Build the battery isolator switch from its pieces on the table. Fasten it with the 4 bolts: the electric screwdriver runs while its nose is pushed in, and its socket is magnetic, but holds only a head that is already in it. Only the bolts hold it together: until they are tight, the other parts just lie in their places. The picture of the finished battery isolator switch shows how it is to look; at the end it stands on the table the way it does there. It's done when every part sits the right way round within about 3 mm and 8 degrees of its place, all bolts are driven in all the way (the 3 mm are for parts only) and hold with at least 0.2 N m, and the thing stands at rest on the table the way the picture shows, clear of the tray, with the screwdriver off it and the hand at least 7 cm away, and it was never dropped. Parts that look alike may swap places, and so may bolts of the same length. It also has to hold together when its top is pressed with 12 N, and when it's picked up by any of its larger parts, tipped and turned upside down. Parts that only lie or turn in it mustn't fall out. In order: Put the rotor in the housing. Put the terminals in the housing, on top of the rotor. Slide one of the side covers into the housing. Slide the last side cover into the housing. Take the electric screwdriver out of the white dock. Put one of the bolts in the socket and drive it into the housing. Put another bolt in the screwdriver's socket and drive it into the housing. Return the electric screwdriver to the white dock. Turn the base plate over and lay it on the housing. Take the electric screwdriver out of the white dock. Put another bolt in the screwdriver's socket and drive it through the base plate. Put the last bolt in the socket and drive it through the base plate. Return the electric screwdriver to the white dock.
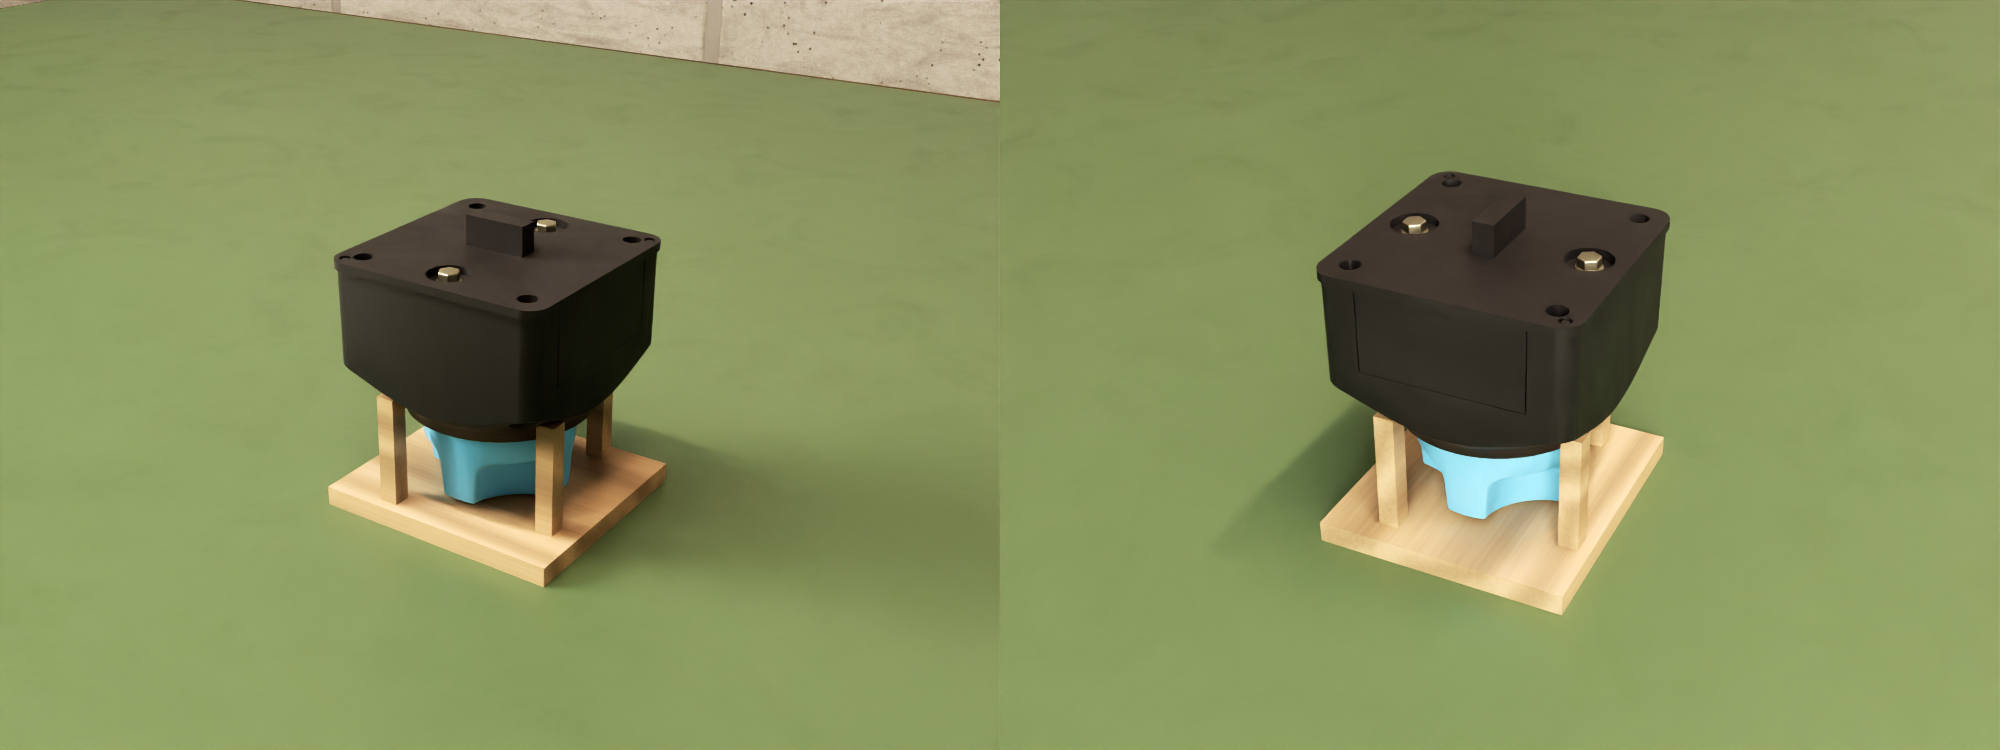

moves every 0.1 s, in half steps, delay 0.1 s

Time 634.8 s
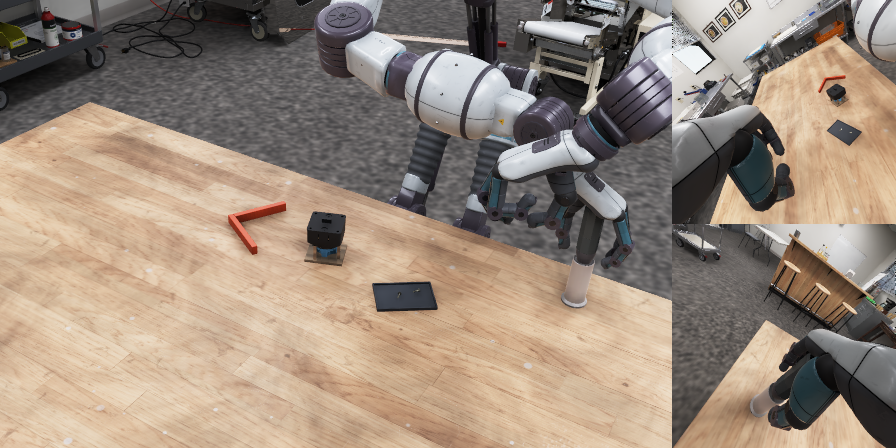C534 R619703537501600500582500443063t521516654i533599655m509599655e508638620 L570656483500600500598500480006t524461633i526423636m509446593e663601561

Rt500504500i500495500m500495500
Rt500504500i500495500m500495500
Rt500504500i500495500m500495500
Rt500504500i500495500m500495500
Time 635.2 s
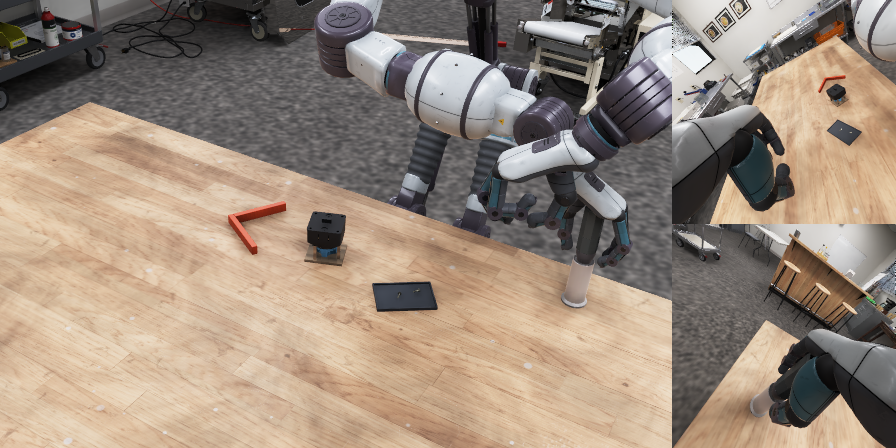C534 R619703537501600500582500443052t522521654i533593655m509593655e508638620 L570656483500600500598500480006t524461633i526423636m509446593e663601561

Rt500505500i501495500m500495500
Rt500505500i501495500m500495500
Rt500505500i500495500m500495500
Rt500505500i500494500m500495500
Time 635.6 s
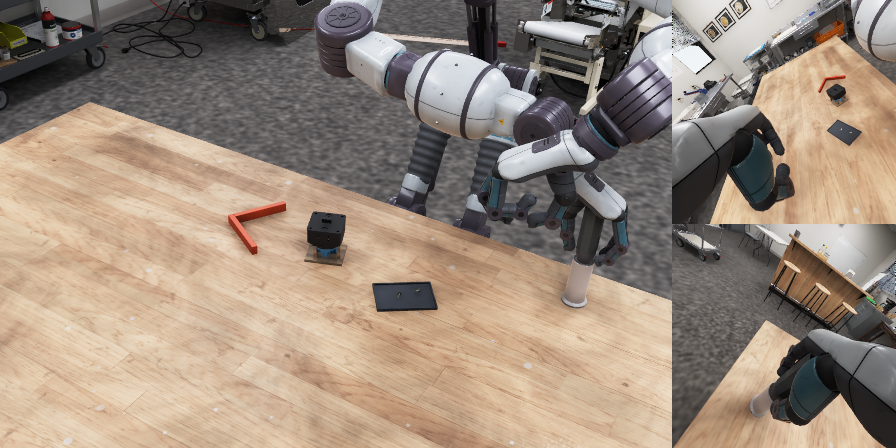C534 R619703537501600500582500443039t522527654i534586655m509586655e508638620 L570656483500600500598500480006t524461633i526423636m509446593e663601561

Rt500505500i500494500m500495500
Rt500506500i500494500m500495500
Rt500500499i500494500m500495500
Rt500509498i499496499m500497499
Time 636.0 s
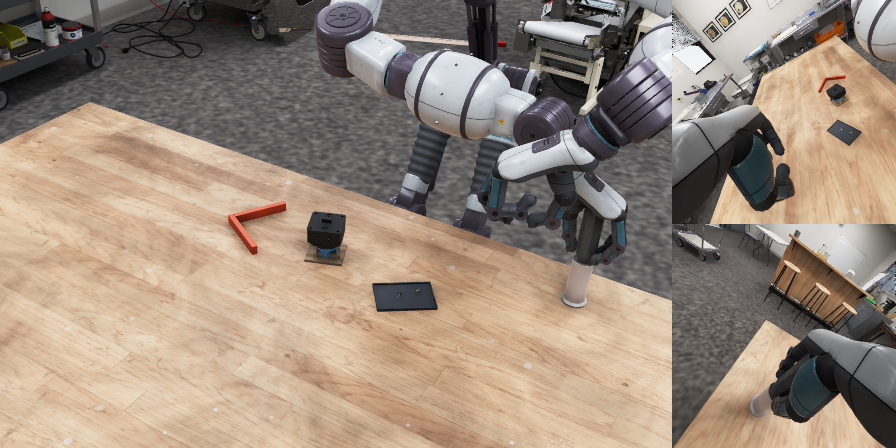C534 R619703537501600500582500443030t522531654i534580655m509580655e508638620 L570656483500600500598500480006t524461633i526423636m509446593e663601561

Rt501521494i498491497m499492496
Rt503533490i498486495m499487494
Rt503535489i498485495m499486494
Ri498484495m499485494
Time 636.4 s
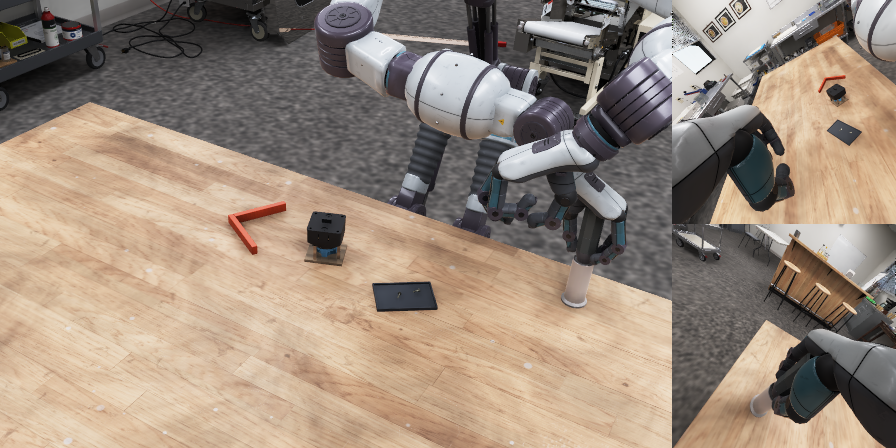C534 R619703537501600500582500443027t522532653i534579655m509579654e508638620 L570656483500600500598500480006t524461633i526423636m509446593e663601561

R500500500
Ri497483494
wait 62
R500498500 Lt500497500i500503500
R500490500 Li500502499
R500478498 Lt501495498i501504498m500500497
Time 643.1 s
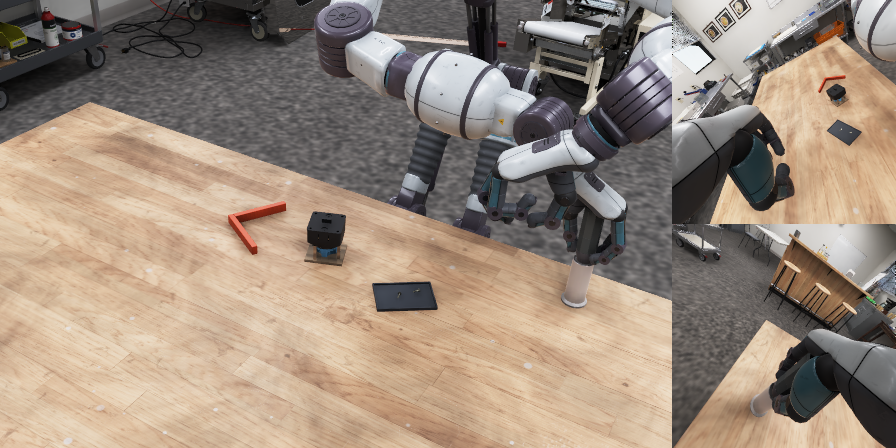C534 R619703537501600500582500443026t521533653i534579655m508579654e508638620 L570656483500600500598500480005t524460633i526424636m509446593e663601561

R500462498 Lt501494497i501506497m500501496
R500446500e492468492 Lt501494498
R500434502 Li501504499m500500496
R500428500 Lt499504502i499496502m500500503
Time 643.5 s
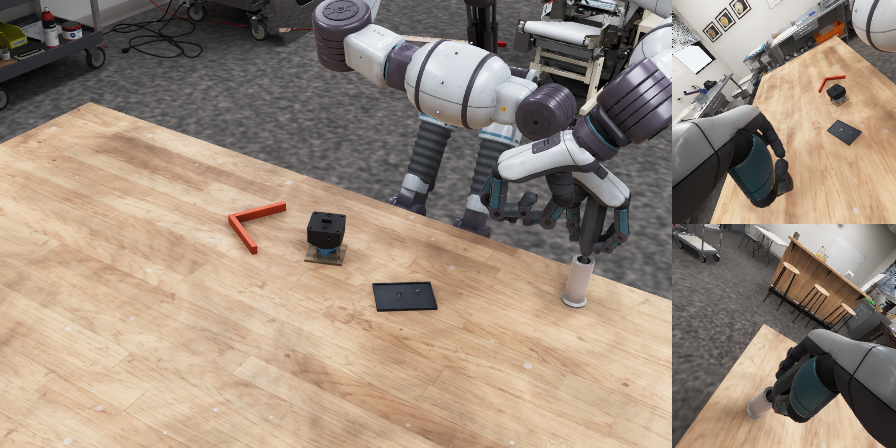C534 R619697537501600500582500443026t521533653i534579655m508579654e507635619 L570656483500600500598500480000t525454631i527429633m509447589e663601561

R498430500 Lm499498504
R492432496502502500500e490460494 Li499496502m499499505
R478438494502504500500
R460448493504506502500 Lt500500501m500500501
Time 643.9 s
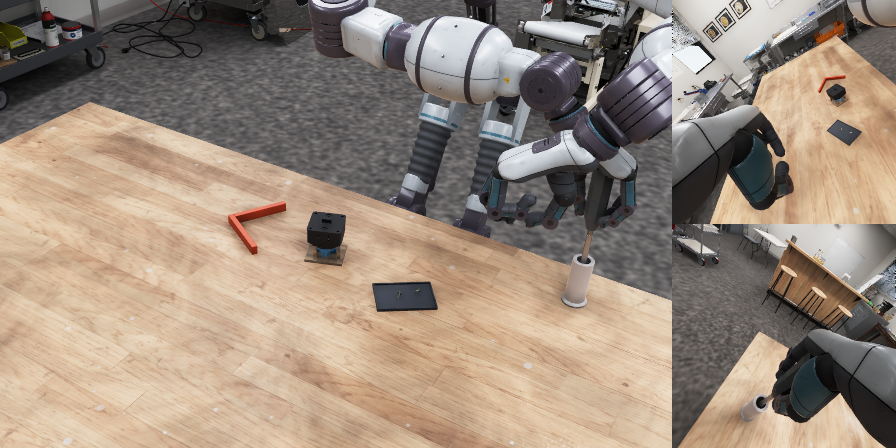C534 R619682536501600501582500443026t521533653i534579655m508579654e505628618 L570656483500600500598500480001t524458633i527426635m508446592e663601561

R436460487508508502500
R418468480510512502500
R402478478512516502500e450480513
R396484478514516502500
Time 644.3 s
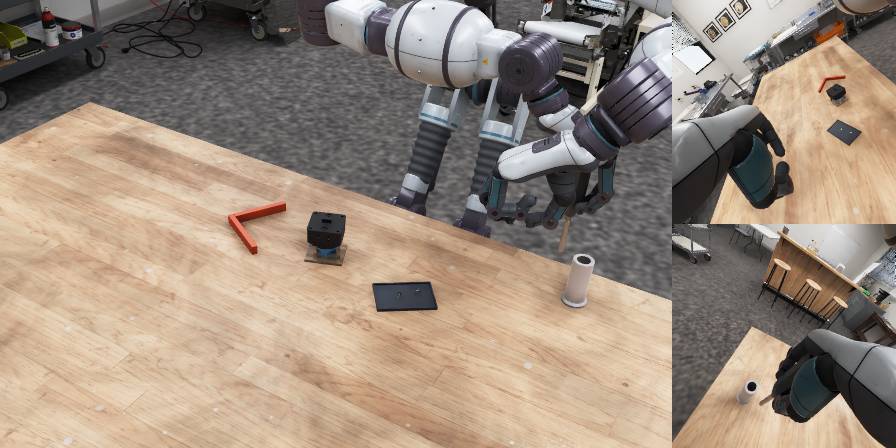C534 R604673533500600506577504437026t521533653i534579655m508579654e498622619 L570656483500600500598500480002t524458634i527426635m508446593e663601561

R394486478514516502500i497482494
R397484476512516502500e460482515
R399484474512516504500e462456511
R399484474512514504500e466452509
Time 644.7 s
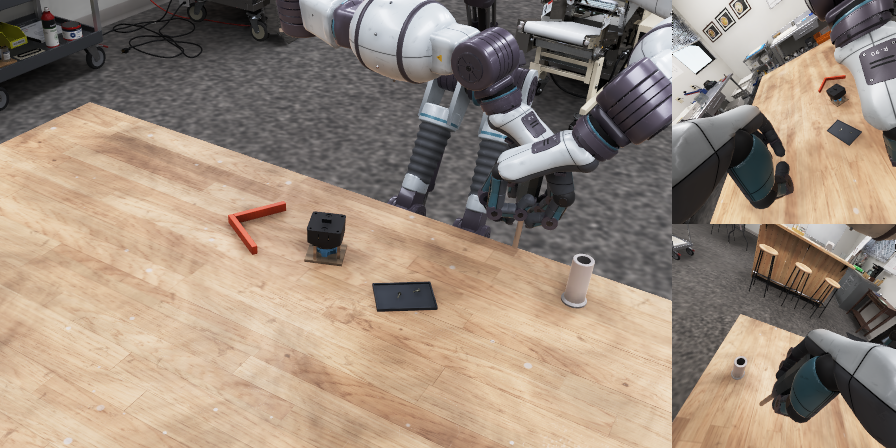C534 R583671529500599515570511429026t521533653i533579655m508579654e488620622 L570656483500600500598500480002t524458634i527426635m508446593e663601561

R399486474512514504500
R395484474512516502500
R391482474512516502500
R389482476514518504500 L498502502500498500500
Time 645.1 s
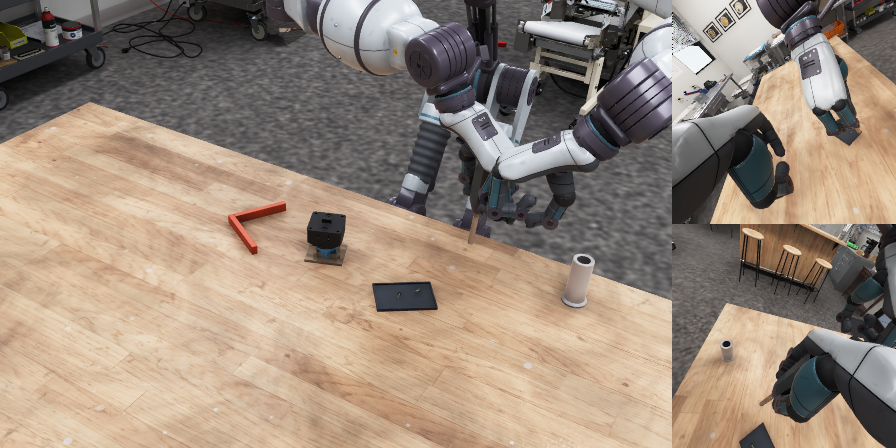C534 R562668524501597524561518423026t521533653i533579655m508579654e482613624 L570656483500600500598500480002t524458634i527426635m508446593e663601561

R391480476514516504500 L494508504500494500500
R394480478512516504500 L488520506500484500500
R394482480512516504500 L478536508500470500500e518500506
R392482478512516504500 L464550511500460500500
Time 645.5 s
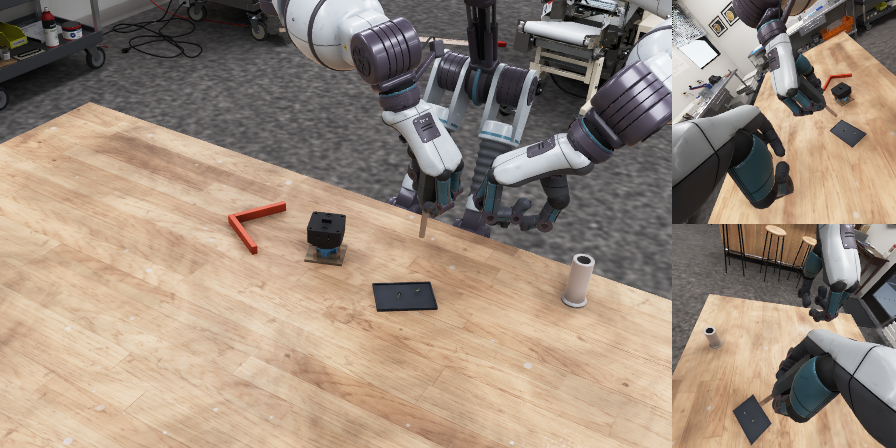C534 R539664520503594533552527419026t521533653i533579655m508579654e478611626 L568659484500600500599500487002t524458634i527426635m508446593e664601561

R394482478512516504500 L454560517500450500500
R400490480512516504500 L448572521500444500500
R410488482510514504500 L444572519498442502500e508496502
R428486484508510504500 L446568519498442502500
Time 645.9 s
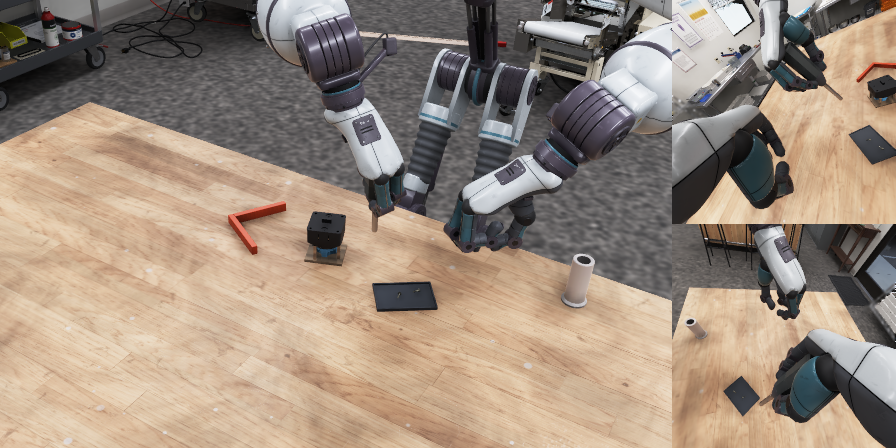C534 R520662516505592540543534416026t521533653i533579655m508579654e479608625 L560670486501600501598499518002t524458634i527426635m508446593e668602563

R454490489504506502500 L455564525498446502500
R476492495502504502500 L463558529498450502500
R488496498 L473554539498452502500
L481550548500454502500e502516500
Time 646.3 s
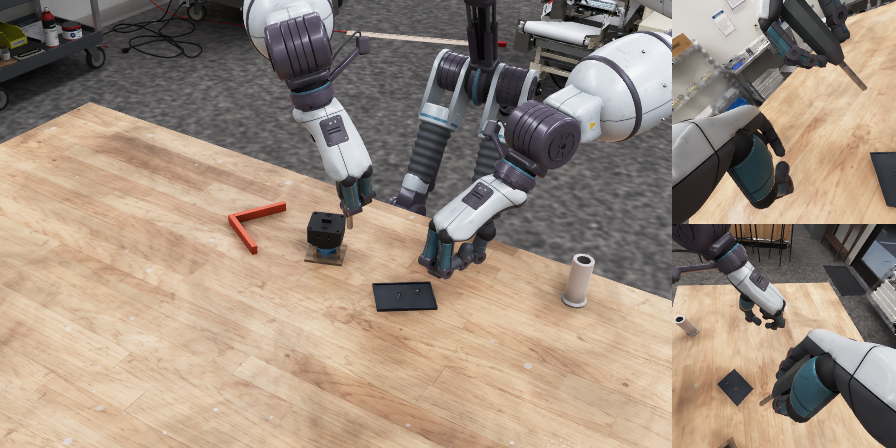C534 R508660514507590544537538416026t521533653i533579655m508579654e483606623 L550685492500600501582499558002t524458634i527426635m508446593e666600562

L489546558500454502500e514542506
L499548568500452500500
L506546578500450502500
L510550584502448502500
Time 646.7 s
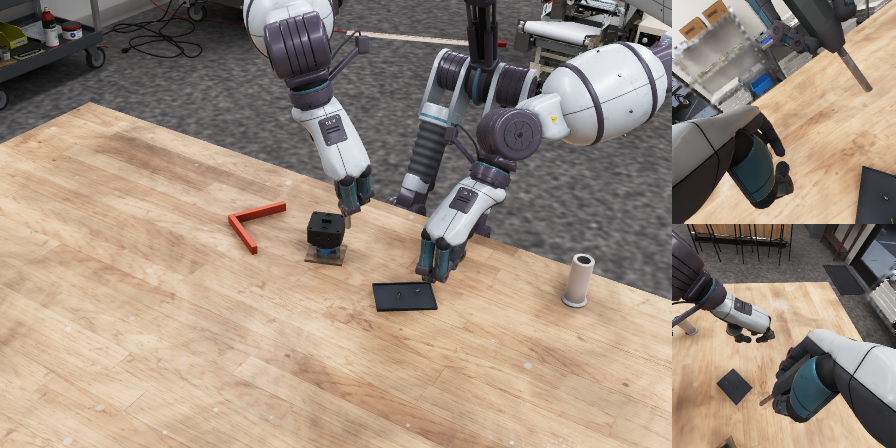C534 R508660514506590544537538415026t521533653i533579655m508579654e483606623 L548694504499600502558499582002t524458634i527426635m508446593e668605563

L510550586502446502500
L508552592502446500500
L508558596504446500500
L508556594504446500500e466538491
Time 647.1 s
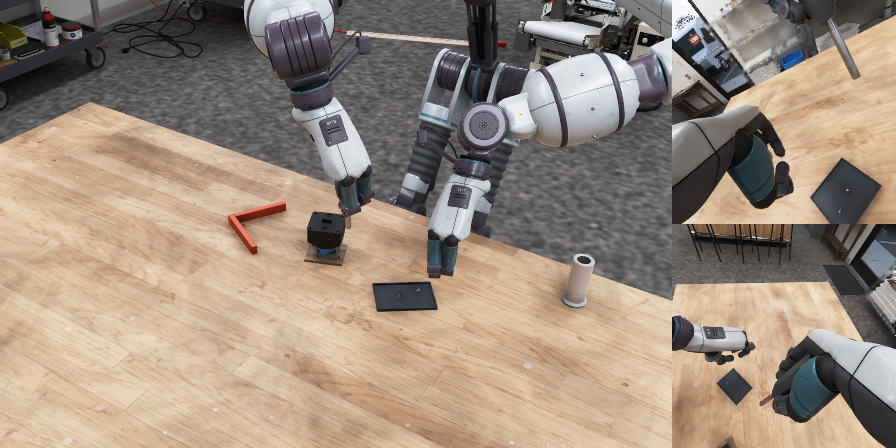C534 R508660514506590544537538416026t521533653i533579655m508579654e483606623 L550703520496600503528499596002t524458634i527426635m508446593e669613564

L508554586504450500500
L508552578502456498500
L507550564502462498500
R500496500 L505544548502472498500e466528495
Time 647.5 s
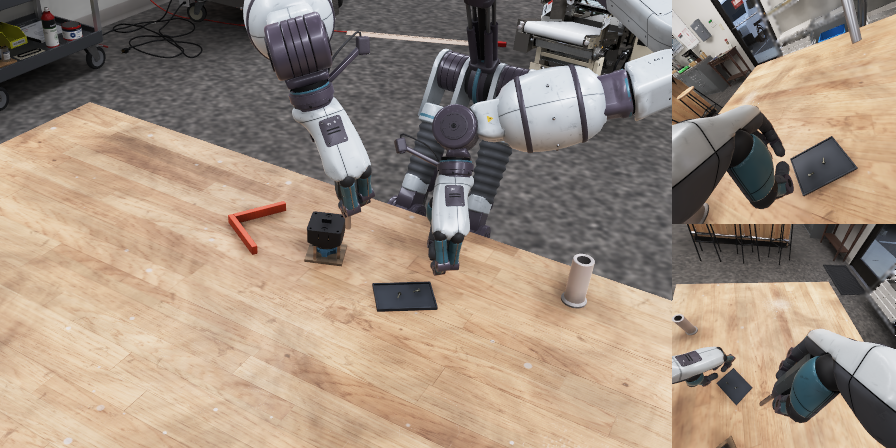C534 R508660514506590544537538416026t521533653i533579655m508579654e483606623 L551714538493600503492497600002t524458634i527426635m508446593e663622563

L503538530504482498500
L500524514
L502516504
hold
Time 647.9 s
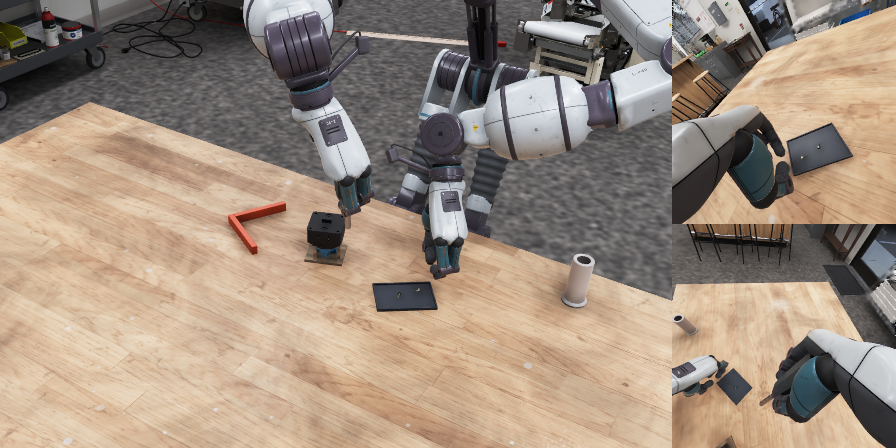C534 R508660514506590544537538416026t521533653i533579655m508579654e483606623 L552722545493600503478495597002t524458634i527426635m508446593e658627562

hold
hold
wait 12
Ri498482493
Rt504533489
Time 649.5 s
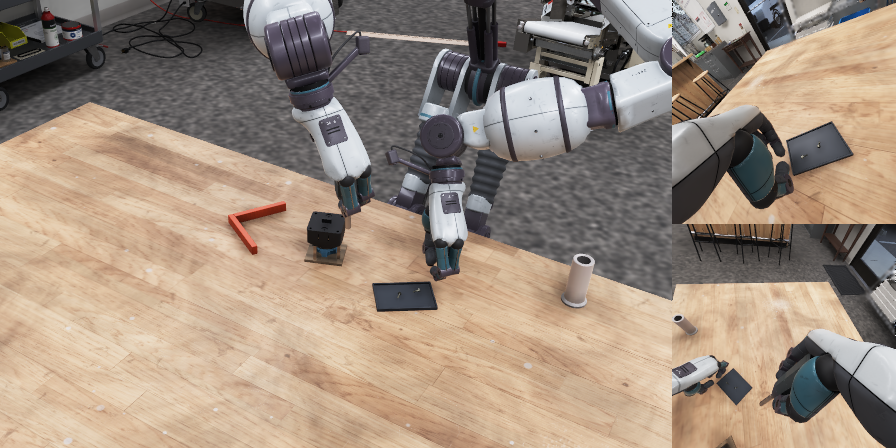C534 R508660514506590544537538416026t521533653i533579655m508579654e483606623 L552723545493600504478495597002t524458634i527426635m508446593e658627562

hold
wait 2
Rm500485494
hold
hold
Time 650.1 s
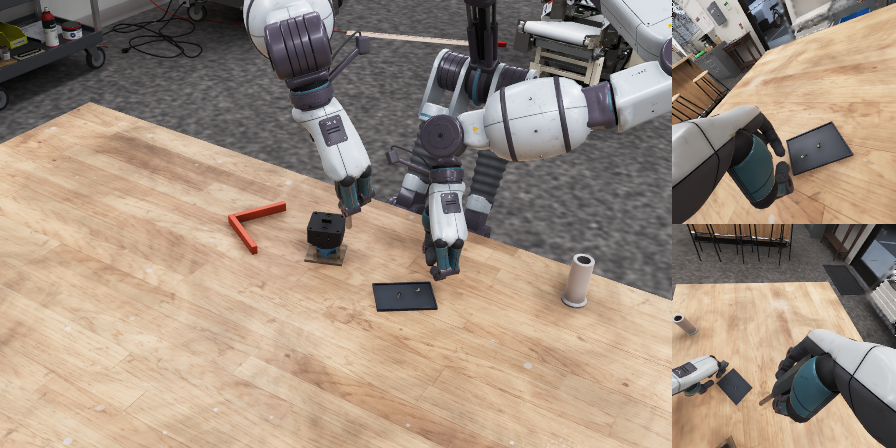C534 R508660514506590544537538416026t521533653i534578654m508579654e483606623 L552723545493600504478495597002t524458634i527426635m508446593e658627562

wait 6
Rt505533489
hold
hold
hold
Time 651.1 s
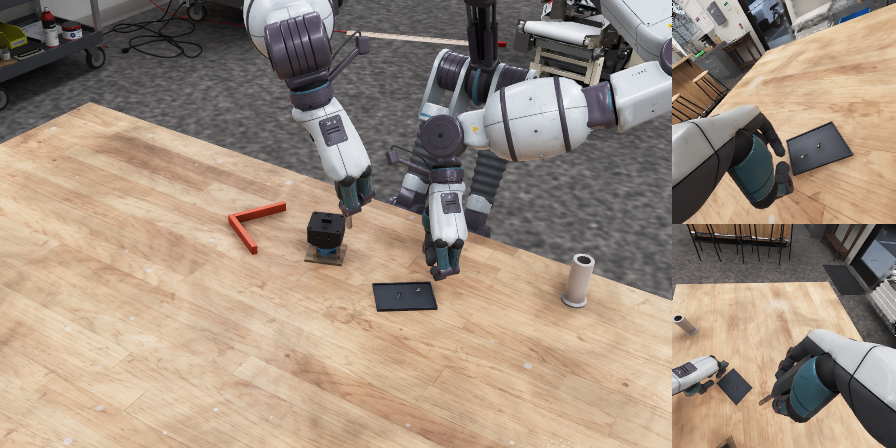C534 R508660514506590544537538416026t521533653i534578654m509579654e483606623 L552723545493600504478495597002t524458634i527426635m508446593e658627562

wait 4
L498500500
Ri496482494 L492506496
L484514492
L476524487
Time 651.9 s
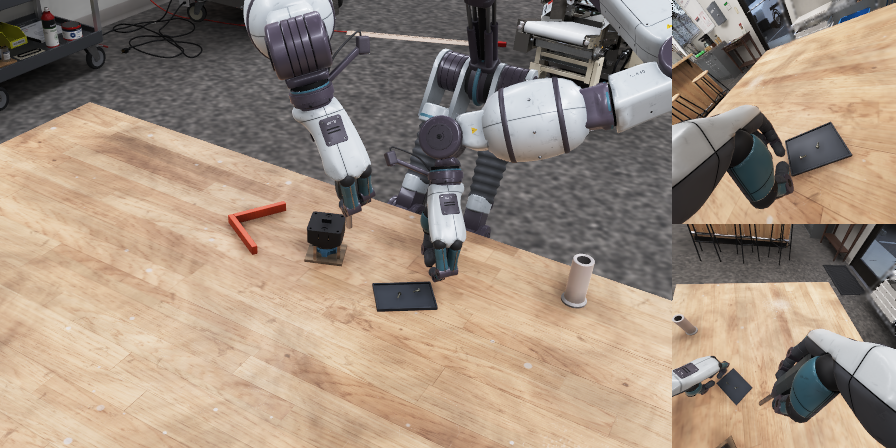C534 R508660514506590544537538415026t521533653i534579655m509579654e483606623 L551724544493600504478495597002t524458634i527426635m508446593e657627562

L470530483
L470528485
L478524488498500500500e470510495
Re500494500 L490518494
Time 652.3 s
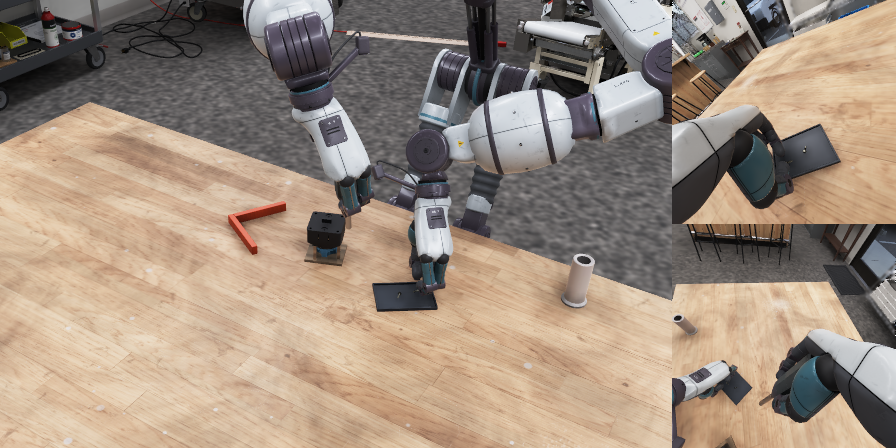C534 R508660514506590544537538416026t522533653i533579655m509579654e483606623 L546729541494600504478495597002t524458634i527426635m508446593e651631561

L498514498
L502512498
L502514502
L500510500
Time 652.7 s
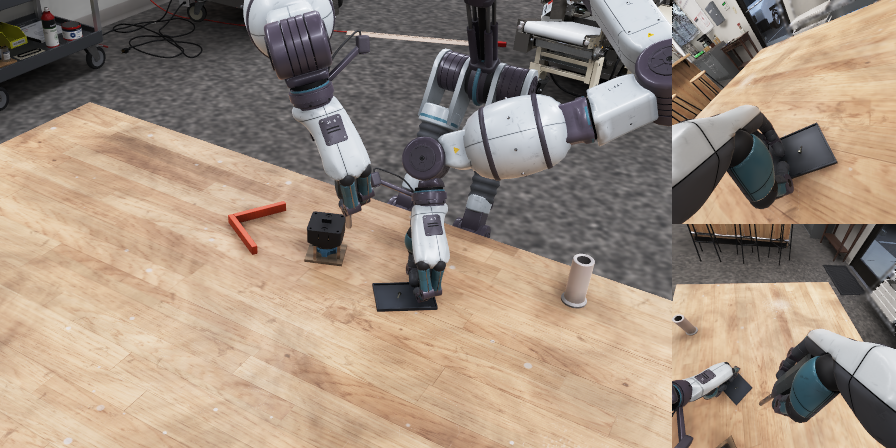C534 R508660514506590544537538416026t522533653i533579655m509579654e483605623 L545733540494600503478496597002t524458634i527426635m508446593e648632561

L498504498
hold
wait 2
Li500500501
Lt501501500
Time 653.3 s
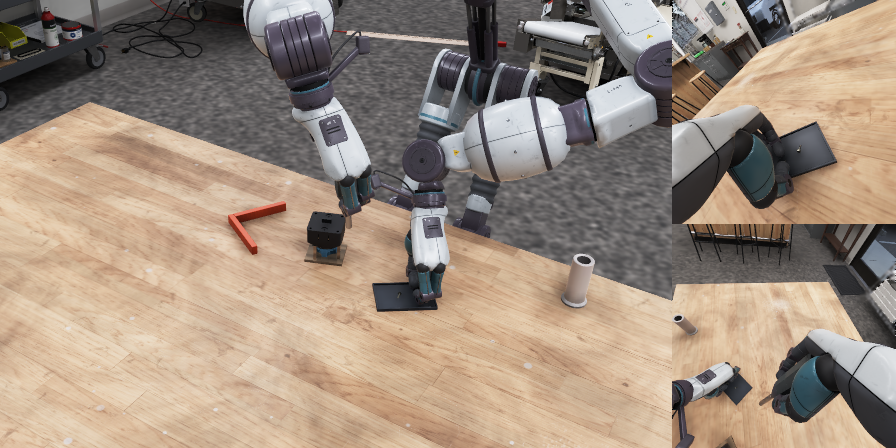C534 R508660514506590544537538415026t522533653i533579655m509579654e483605623 L544733540494600503478496598001t524457633i527426635m508446593e648633561

Lt501499500
L500504502t500498499i500501500
Lt500496499i500503499m500500497
L500506504t500495498i500504498m500501496
Li501504498
Rm500485493 L500498500t500497499m500500496
Li500502500m500500496
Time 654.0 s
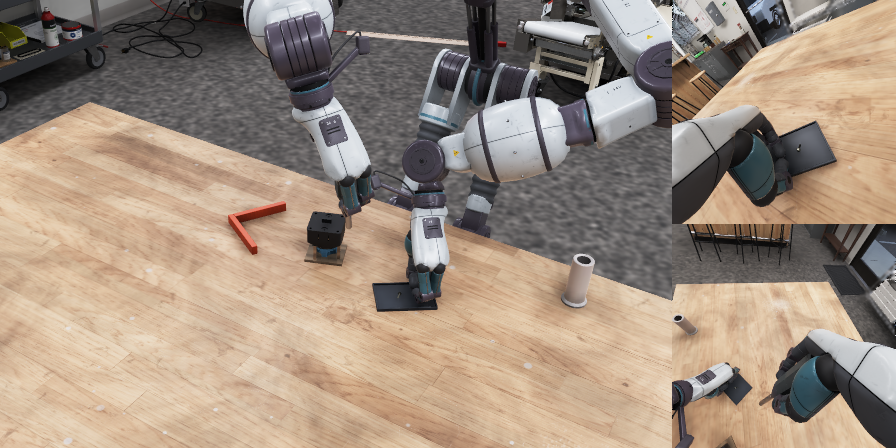C534 R508660514506590544537538416026t522533653i533579655m509579654e483605623 L544734540494600503478496598000t525453632i527430633m508446589e648633561

Rt504533489 Lt500498500m500500496
Lm500500496
Li500502500m500500496
Lt499504501i499497502m500500504
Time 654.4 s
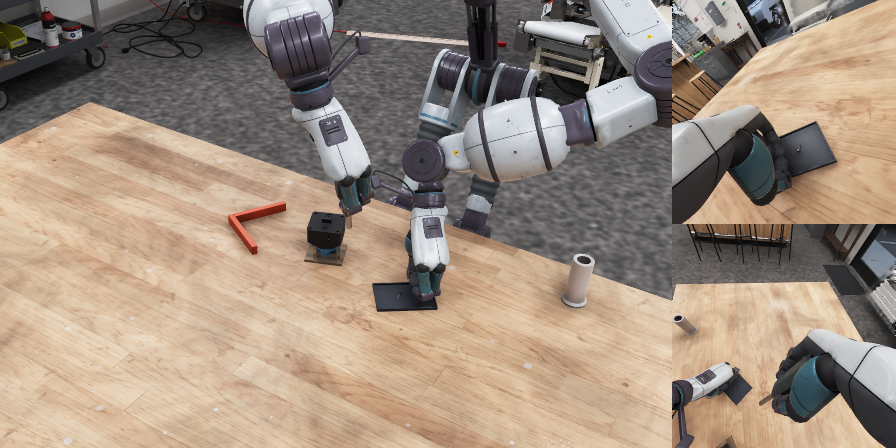C534 R508660514506590544537538416026t522533653i533579655m509579654e483605623 L544734540494600503478496598000t524451632i528432633m508446584e648633561

Lt500502501m500500510
Lt500500501i500499501m500499509
Lt501496499i501503499m500499501
Lt501495498i501504498m500500496
